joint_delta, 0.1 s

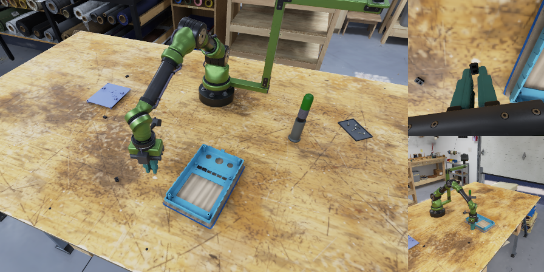R joints -1 47 -10 73 -11 71 -45, 527 -47 821, 0 0 -100, -26 96 0, 12. Camera 924 304 1481, -65 -26 -72, -36 93 -2

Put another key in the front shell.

R437478460544536488697496
